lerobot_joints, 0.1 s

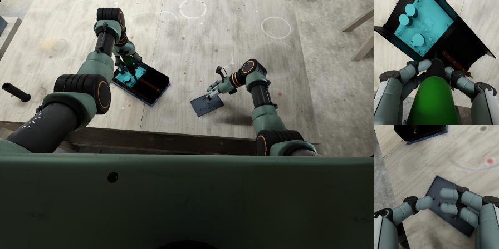R joints 23 0 57 40 -80 28, 545 -90 97, 5 64 -77, 82 -47 -33, 9, tips 0 -13 129, 12 12 131, -12 13 131. L joints 48 2 38 0 -86 95, 643 259 163, 0 2 -100, 11 -99 -2, 20, tips 0 19 145, 12 -16 146, -12 -19 146. Torso joints 855. Base. Camera 109 0 830, 36 0 -93, 1 -100 0
{"right_j1.pos": 23.5, "right_j2.pos": 0.0, "right_j3.pos": 56.7, "right_j4.pos": 40.4, "right_j5.pos": -79.5, "right_j6.pos": 28.3, "right_grip.pos": 7, "right_thumb_x.pos": 0.0, "right_thumb_y.pos": -13.5, "right_thumb_z.pos": 129.2, "right_index_x.pos": 11.5, "right_index_y.pos": 12.4, "right_index_z.pos": 130.7, "right_middle_x.pos": -11.5, "right_middle_y.pos": 12.5, "right_middle_z.pos": 130.5, "left_j1.pos": 47.6, "left_j2.pos": 1.7, "left_j3.pos": 38.4, "left_j4.pos": 0.2, "left_j5.pos": -85.6, "left_j6.pos": 94.8, "left_grip.pos": 16, "left_thumb_x.pos": 0.0, "left_thumb_y.pos": 19.3, "left_thumb_z.pos": 144.9, "left_index_x.pos": 11.5, "left_index_y.pos": -16.3, "left_index_z.pos": 145.9, "left_middle_x.pos": -11.5, "left_middle_y.pos": -18.7, "left_middle_z.pos": 145.6, "t1.pos": 855.0, "forward.pos": 0.0, "left.pos": 0.0, "turn_left.pos": 0.0}

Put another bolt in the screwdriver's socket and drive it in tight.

{"right_j1.pos": 23.6, "right_j2.pos": 0.0, "right_j3.pos": 56.5, "right_j4.pos": 40.3, "right_j5.pos": -79.5, "right_j6.pos": 28.3, "right_grip.pos": 7, "right_thumb_x.pos": 0.0, "right_thumb_y.pos": -13.7, "right_thumb_z.pos": 129.3, "right_index_x.pos": 11.5, "right_index_y.pos": 11.8, "right_index_z.pos": 130.6, "right_middle_x.pos": -11.5, "right_middle_y.pos": 12.1, "right_middle_z.pos": 130.4, "left_j1.pos": 47.6, "left_j2.pos": 1.7, "left_j3.pos": 37.5, "left_j4.pos": 0.2, "left_j5.pos": -84.9, "left_j6.pos": 94.8, "left_grip.pos": 4, "left_thumb_x.pos": 0.0, "left_thumb_y.pos": -11.0, "left_thumb_z.pos": 129.8, "left_index_x.pos": 11.5, "left_index_y.pos": 7.7, "left_index_z.pos": 134.9, "left_middle_x.pos": -11.5, "left_middle_y.pos": 9.1, "left_middle_z.pos": 131.5, "t1.pos": 854.8, "forward.pos": -0.1, "left.pos": -0.1, "turn_left.pos": 0.0}
